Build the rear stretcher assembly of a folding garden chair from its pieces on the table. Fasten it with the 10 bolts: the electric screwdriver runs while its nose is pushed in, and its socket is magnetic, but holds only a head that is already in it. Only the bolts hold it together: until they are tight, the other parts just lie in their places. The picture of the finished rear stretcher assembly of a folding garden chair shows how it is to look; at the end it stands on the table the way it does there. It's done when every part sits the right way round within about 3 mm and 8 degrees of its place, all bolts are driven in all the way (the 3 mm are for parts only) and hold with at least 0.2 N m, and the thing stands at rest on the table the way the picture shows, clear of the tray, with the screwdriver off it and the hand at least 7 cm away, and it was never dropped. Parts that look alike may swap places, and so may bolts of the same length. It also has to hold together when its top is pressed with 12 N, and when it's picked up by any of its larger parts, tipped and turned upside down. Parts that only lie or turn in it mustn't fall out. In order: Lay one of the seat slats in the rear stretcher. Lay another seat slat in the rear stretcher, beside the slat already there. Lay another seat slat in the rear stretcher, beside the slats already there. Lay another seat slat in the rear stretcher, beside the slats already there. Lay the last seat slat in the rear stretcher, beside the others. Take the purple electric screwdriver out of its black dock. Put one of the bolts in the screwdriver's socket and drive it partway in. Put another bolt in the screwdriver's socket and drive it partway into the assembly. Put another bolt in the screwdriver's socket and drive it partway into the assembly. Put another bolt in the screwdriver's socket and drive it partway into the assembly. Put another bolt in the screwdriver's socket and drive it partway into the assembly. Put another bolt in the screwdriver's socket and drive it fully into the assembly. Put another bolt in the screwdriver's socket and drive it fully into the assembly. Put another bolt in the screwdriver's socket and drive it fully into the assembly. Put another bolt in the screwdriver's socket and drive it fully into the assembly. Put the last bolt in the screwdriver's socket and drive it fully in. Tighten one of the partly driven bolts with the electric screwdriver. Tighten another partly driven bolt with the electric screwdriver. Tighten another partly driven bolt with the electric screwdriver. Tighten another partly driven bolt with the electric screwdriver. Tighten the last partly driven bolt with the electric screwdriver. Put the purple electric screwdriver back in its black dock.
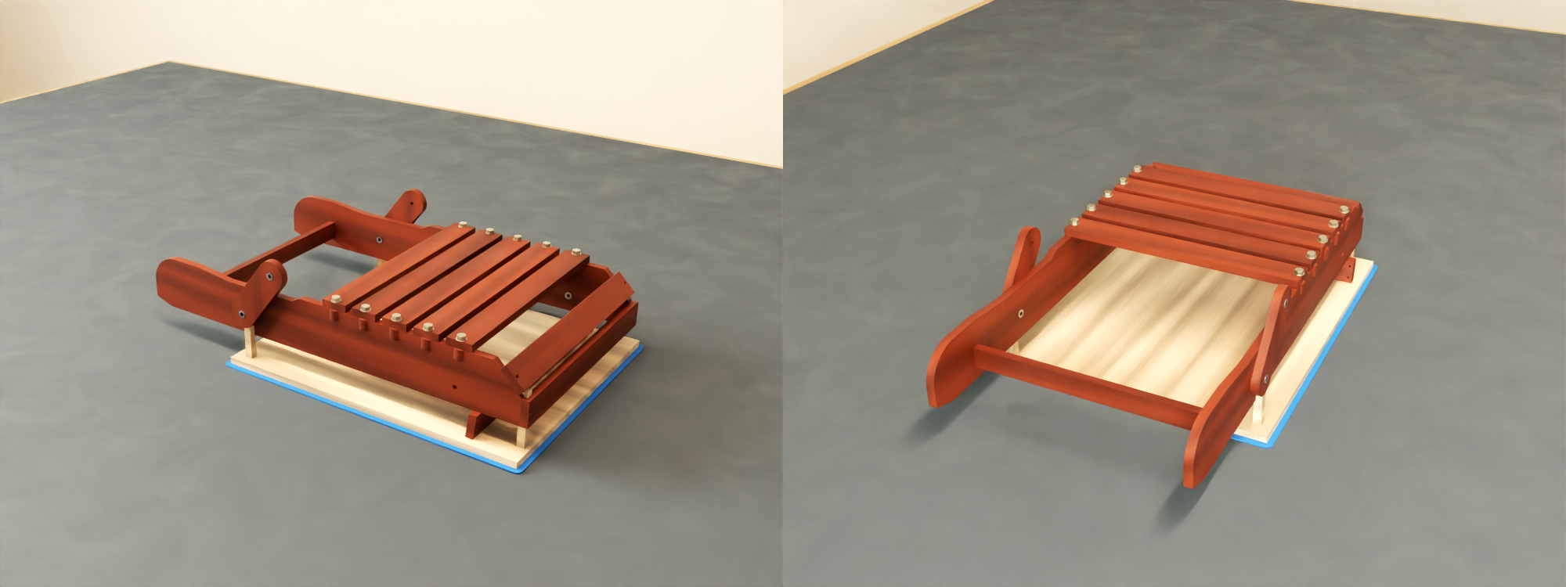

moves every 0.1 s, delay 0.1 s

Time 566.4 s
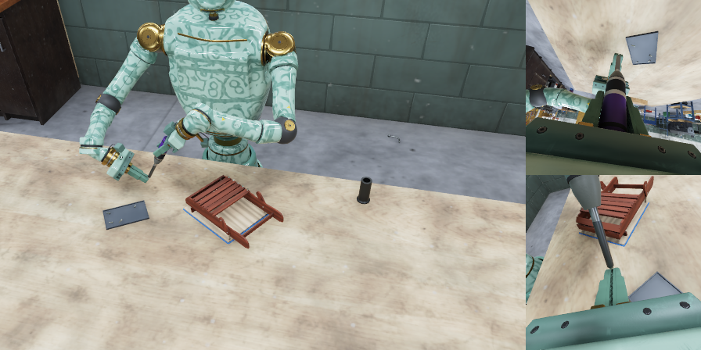C540 R398776575579561489486501401002e350747653 L411743574426566510486499401032e517732586

R506492500
R505493500 L499502501
R504494500
hold
hold
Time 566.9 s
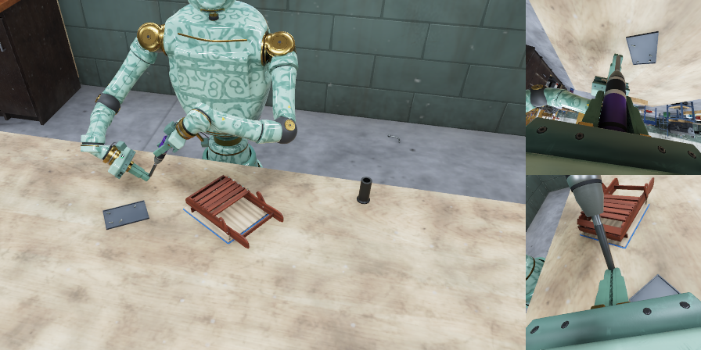C540 R399774575578561489485501401002e350747653 L411743574426566511486500401032e517732586

R501498500
R500501500
R499502500
R500501501
R500500501
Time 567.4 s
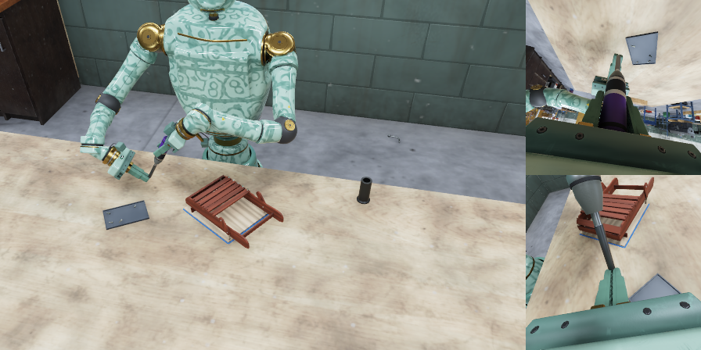C540 R399775575579561489486501401002e350747653 L411743574426566510486499401032e517732586

hold
hold
hold
hold
hold
L500499501
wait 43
R501500500500500500514
R501500500500500500508
